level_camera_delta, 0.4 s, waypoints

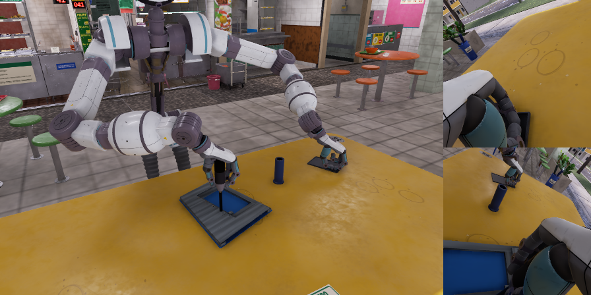R -18 557 930, -4 100 3, 96 3 27, 22, tips 21 31 152, 33 69 153, 8 77 154. L 502 697 1248, 0 99 -12, -97 3 22, 0, tips 24 -50 133, 28 -66 135, 9 -56 79. Base. Camera 1458, -1 42 91, 100 3 0

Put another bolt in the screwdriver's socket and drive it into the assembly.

R499509500501500499485t503531490i498490496m499482491 L500498499501500500500t501495497i501504498m500500500 B501499500
